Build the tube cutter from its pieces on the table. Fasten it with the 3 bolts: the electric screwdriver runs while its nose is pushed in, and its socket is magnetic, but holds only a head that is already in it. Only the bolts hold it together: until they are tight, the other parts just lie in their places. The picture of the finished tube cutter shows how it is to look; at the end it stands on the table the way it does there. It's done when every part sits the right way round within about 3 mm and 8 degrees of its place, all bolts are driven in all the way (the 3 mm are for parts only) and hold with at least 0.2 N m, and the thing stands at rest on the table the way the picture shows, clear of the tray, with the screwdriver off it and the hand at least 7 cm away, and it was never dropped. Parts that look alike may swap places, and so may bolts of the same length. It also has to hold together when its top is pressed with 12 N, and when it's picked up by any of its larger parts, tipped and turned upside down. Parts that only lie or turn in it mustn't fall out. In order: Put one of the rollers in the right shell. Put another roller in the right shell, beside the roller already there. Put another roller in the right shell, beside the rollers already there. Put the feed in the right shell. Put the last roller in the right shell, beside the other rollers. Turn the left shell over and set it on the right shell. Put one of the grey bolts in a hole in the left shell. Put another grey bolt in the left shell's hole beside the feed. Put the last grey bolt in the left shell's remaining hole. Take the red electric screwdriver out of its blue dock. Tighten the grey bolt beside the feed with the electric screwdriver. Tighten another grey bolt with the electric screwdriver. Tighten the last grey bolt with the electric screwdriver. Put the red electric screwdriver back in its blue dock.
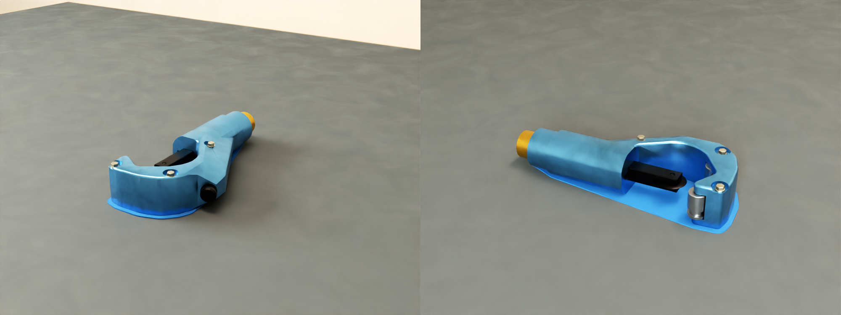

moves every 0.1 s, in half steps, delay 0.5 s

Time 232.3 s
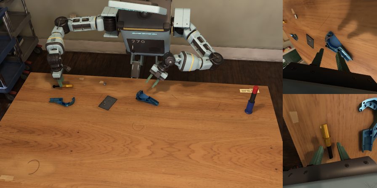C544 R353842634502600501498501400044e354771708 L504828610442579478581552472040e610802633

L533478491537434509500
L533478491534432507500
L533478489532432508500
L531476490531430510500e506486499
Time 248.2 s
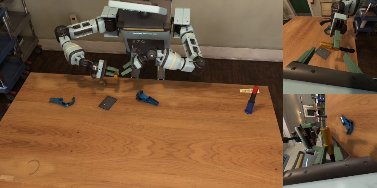C544 R454807617596527496473594478024e359773681 L461800613416553491504524597092e580797617

hold
hold
hold
hold
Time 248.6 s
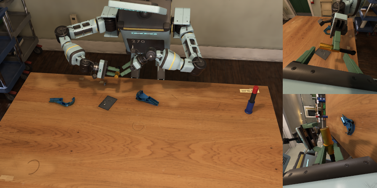C544 R455807617596526495473594479024e359773681 L460801613416553490504524597092e579798617

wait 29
L496502499
L489504498500502502500
L479510498500504502500
L471516498500504502500
L471516498500504502500
L479514498
L488508500
hold
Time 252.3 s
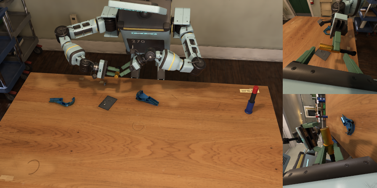C544 R455807617596526495473594479024e359773681 L458802613415553492505523597092e577799617

hold
L498500500500500500460
L498500500500500500460
L500500498500500500460
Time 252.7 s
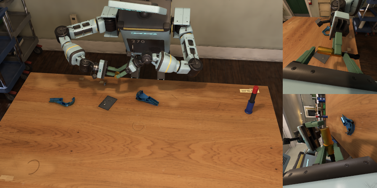C544 R455807617596526495473594479024e359773681 L453805612415552494507523597092e574800617

L498502500500500502460
L498502500500500502490
L498500500500500500490
L498500502500500500490
hold
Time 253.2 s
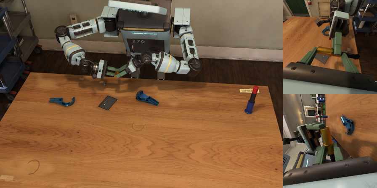C544 R454807617596526495473594479024e359773681 L453805612415552494507523597077e573800617

hold
hold
hold
hold
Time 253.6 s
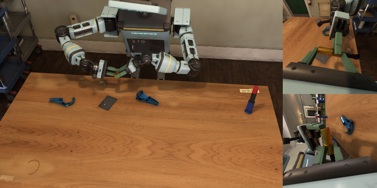C544 R454807617596526495473594479024e359773681 L453805612415552494507523597077e573800617

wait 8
R502498500500500500519
hold
hold
L502498498
hold
R492498500
R480496502
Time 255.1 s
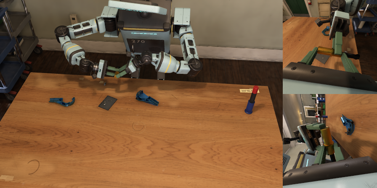C544 R455807617596527495473594479040e359773681 L453805612415552494507523597077e573801617

R470492502490498502500
R464490503477494507503
R467490501458490513500 L506502499502498498500
R475490499440484518494 L512506498505496495500
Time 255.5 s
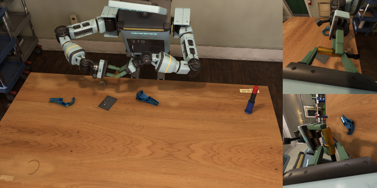C544 R455807617596526496473594479043e359773682 L453805612415552494507523597077e573801617

R479490498433480520500 L525510491509494492500
R482492500431480522500 L536516487514492487500
R481492498431478524500 L549524482520488480500
R481492498433474524500 L562532475525482472500
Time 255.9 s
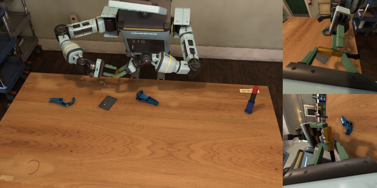C544 R448805618595529495471590467046e357772686 L453805612415552494507523597077e574800617

R483492497436472525500 L572538471528476468500
R485492497436472527500e498486509 L578542470529470461500
R484492499438468527500 L578540472528468459500
R484492499440466527500 L576538472527466460500e511468492
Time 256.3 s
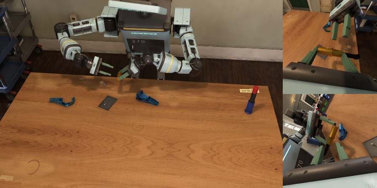C544 R443803618591541490467555424040e356771690 L459808610420560494503514599077e578799617

R485494497440464528500 L576538470524462458500
R485492497440462528500 L578540470522460457500
R485492497443460530500 L580540471518460458500
R485492499445460532500 L580540471514460458500
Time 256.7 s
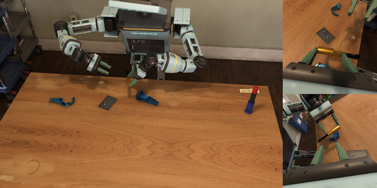C544 R440802617585551486477511403040e356770692 L473816604437577495488497599077e582795617

R485490499447458531500e500488500 L576540472511464463500
R485492497449456531500 L566540474506470468500
R485494497451454532500 L549538480503478477500
R485494499452452534500 L532536487501486485500
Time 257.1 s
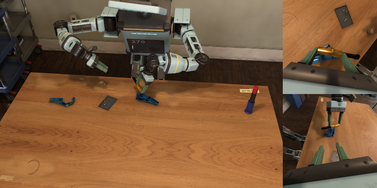C544 R436800617577561482507464407040e356769693 L490825598465594497458488590077e584789615

R485490499454450534500 L517524492501494494500
R485492497456450534500 L506516499500498498500
R485492497458450535500 L500508500
R487492498462448536500
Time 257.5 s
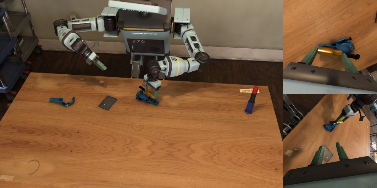C544 R433798616567571478545438436040e356767693 L507834592493600499433496574077e584787615

R487490497462446536500e504486489
R485492497464444536500
R485492499467442537500
R485494499471442539500
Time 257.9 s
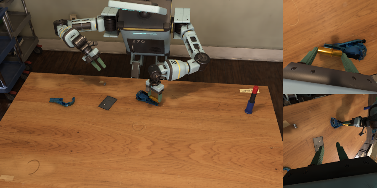C544 R430797616556579475578439483040e356766692 L512840590500600499428501569077e584789616

R485490497473442538500
R485490497475442540500 L500498500
R485490497475440540500e504486489
R483490497479440539500
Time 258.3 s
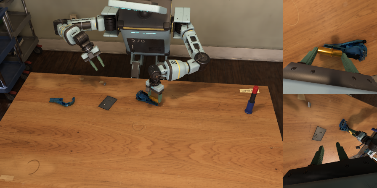C544 R426795615543586472587469538040e357764690 L511841590500600499428501569077e584789616

R483492497482440540500
R483492497484438540500
R483488497488438539500
R483488497490438541500
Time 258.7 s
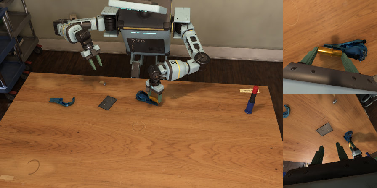C544 R423793614531590470569500573040e357763687 L511841590500600499428501569077e584789616

R483490497492438542500e508484488
R483490497494438540500 Le501502494
R483488497497446535500
R485488497498456531500
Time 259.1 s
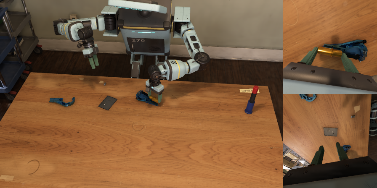C544 R419791614516593468518529594040e359760684 L511841590500600499428501569077e584788616

R489496498500470520500 L500502502502500500500
R494496499500480512500
R496498501
R498498500500498502500
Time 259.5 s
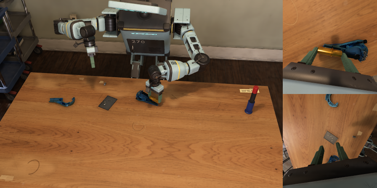C544 R415788613502594467464532588040e360757682 L511841590500600499428501569077e584788615

R500500500
hold
hold
R500500500
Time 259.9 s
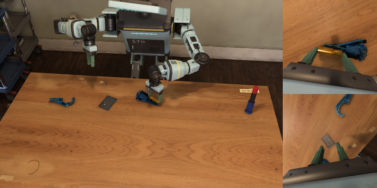C544 R413787613496594467442525578040e360757681 L512841590500600499428501569077e584789615

hold
hold
hold
hold
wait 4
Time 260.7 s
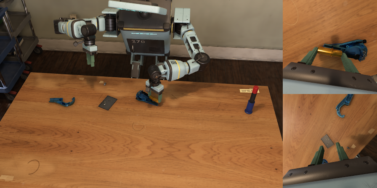C544 R413787613496594467442525578040e360757681 L511841590500600499428501569077e584789615

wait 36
L500500500
L498502500500500502500
L500506500499500504500
L502506500
L502506502498502502500
L500506500
L500506500500500502500
L500504500
L500502500
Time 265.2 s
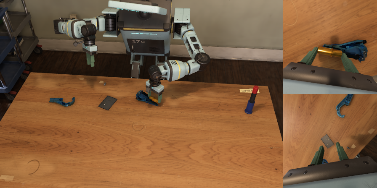C544 R413787613496594467442525578040e360757681 L511842590499600499428500569077e585789616

L500502500
hold
L498500502
hold
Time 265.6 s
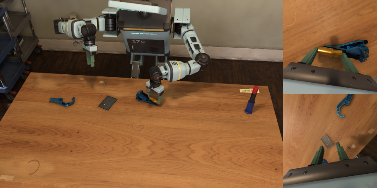C544 R413787613496594467442525578040e360757681 L512844590497600498428499570077e586790616

hold
L500500500
L500502502
L502504502
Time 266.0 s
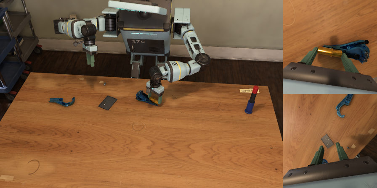C544 R413787613496594467442525578040e360757681 L512844590497600498428499570077e586791616

hold
L500500500
L498500498
hold
L498500498
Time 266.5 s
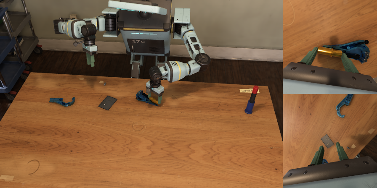C544 R413787613496594467442525578040e360757681 L511845590498600498428500570077e586791616

hold
hold
hold
L500500502
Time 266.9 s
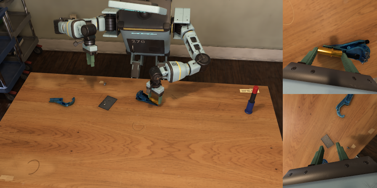C544 R413787613496594467442525578040e360757681 L511845590497600498428499570077e586791616

hold
hold
L500498502
L500498500
hold
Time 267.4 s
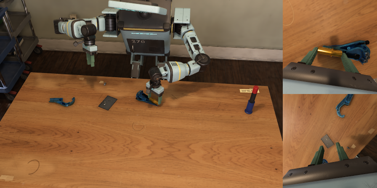C544 R413787613496594467442525578040e360757681 L511845590498600498428500570077e585791616

L500500500
L500502500
L500504500
L500504500
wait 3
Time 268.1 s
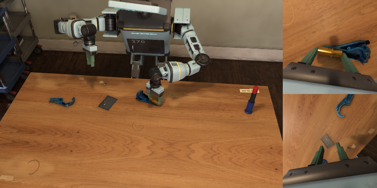C544 R413787613496594467442525578040e360757681 L511846590497600498428499570077e586792617

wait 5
L500500500500500500514
L500500500500500500511
hold
hold
hold
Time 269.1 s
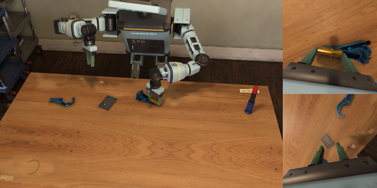C544 R413787613496594467442525578040e360757681 L511846590497600498428499570077e586792617

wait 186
L500496500
L500490500
L500478500500500500460
L500466502500500500460
L500456502500500500463
L500452500
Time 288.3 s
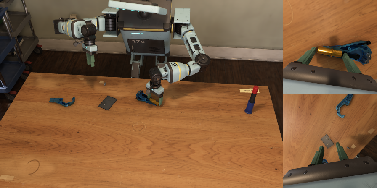C544 R413787613496594467442525578040e360757681 L511846590497600498428499570088e586792617

L500460500
L498474500
L498486500
hold
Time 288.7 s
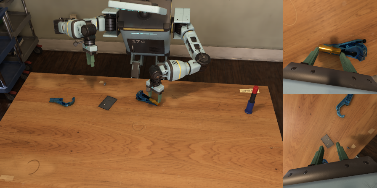C544 R413787613496594467442525578040e360757681 L511839590497600498428499570054e586789616

hold
hold
hold
hold
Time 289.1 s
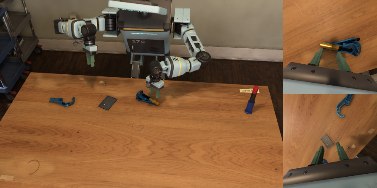C544 R413787613496594467442525578040e360757681 L511833590497600498428499570046e586786615

hold
B499498500
B497494500
B494488500
L498498500 B491481500
B489475500
B487471500
B485469500
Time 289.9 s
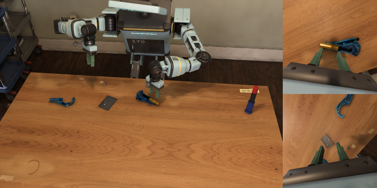C544 R413787613496594467442525578040e360757681 L511833590497600498428499570046e585786615

B484467500
B484466500
B485467500
B486470500
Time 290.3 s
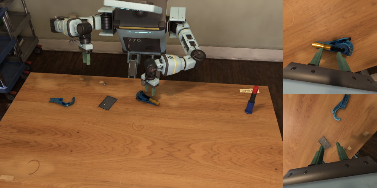C544 R403787619496594467442525578040e350757687 L501833597497600498428499570046e575786622

B487473500
B489477500
B492483500
B495489500
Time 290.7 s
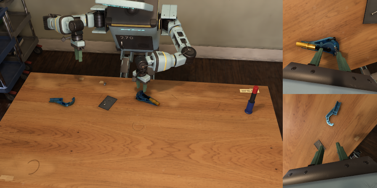C544 R389787628496594467442525578040e336757696 L487832606497600498428499570046e561786631

hold
hold
hold
hold
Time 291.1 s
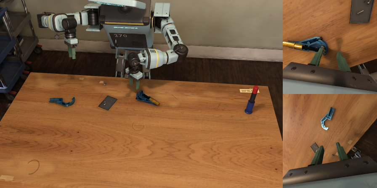C544 R380787634496594467442525578040e328757701 L478832611497600498428499570046e553786636

hold
hold
hold
hold
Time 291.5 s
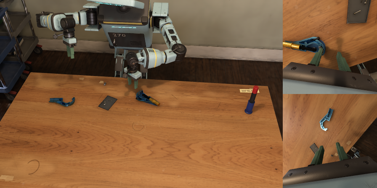C544 R379787635496594467442525578040e326757703 L477833612497600498428499570046e551786637

hold
hold
hold
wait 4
L496500501
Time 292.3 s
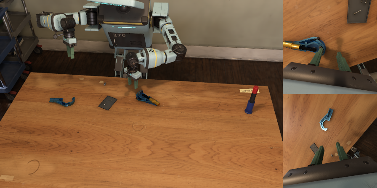C544 R378787635496594467442525578040e326757703 L476832612497600498428499570046e551786637

L489502504498496500500
L475504509496492501500
L460508514492488502500
L443510520490484502500
L426512525489480504500
L416514527487478505500
L412514530485476505500
L412514530485476507500e426510499
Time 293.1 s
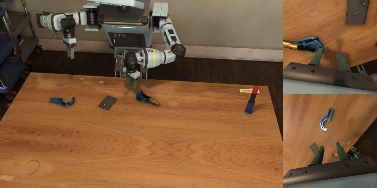C544 R378787635496594467442525578040e326757703 L474833613497600497426500567046e549787637

L414514528486476509500
L416514527486476509500
L416514529486476509500
L424510526487480509500
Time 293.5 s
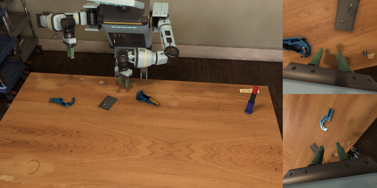C544 R378787635496594467442525578040e326757703 L456836619495599486416504554046e533791635

L437508521491484508500e439504512
L454506515493488506500
L471504510495492503500
L485502505496496503500
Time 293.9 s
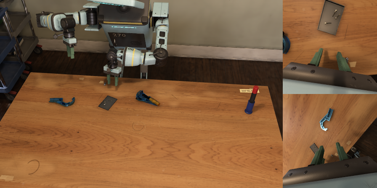C544 R378787635496594467442525578040e326756703 L439839625493597476408503539046e520793636

hold
hold
hold
hold
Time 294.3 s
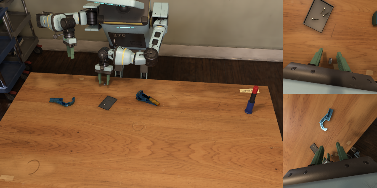C544 R378787635496594467442525578040e326757703 L424841630492594467403501526046e505795639

hold
hold
hold
hold
hold
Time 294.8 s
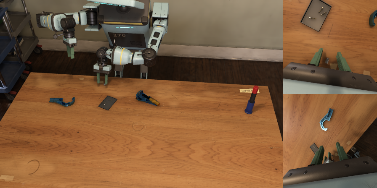C544 R378787635496594467442525578040e326757703 L423841630491593466403500525046e504795640

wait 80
L500502502498500500484
L502502508492500502500
L503504516484500503500
L508506527469502508500
L510510537455502511500
L508520539453502512500e491514508
L507526533459502510500
L504526520477500507500
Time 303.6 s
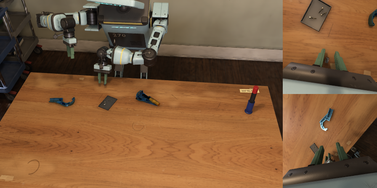C544 R378787635496594467442525578040e326757703 L423841631490592462403500525030e505795640

L501522506
L500512500
hold
L500502500
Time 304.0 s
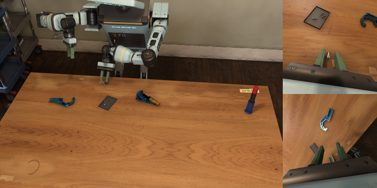C544 R378787635496594467442525578040e326757703 L425845640482572433404500526030e504799641

hold
hold
hold
hold
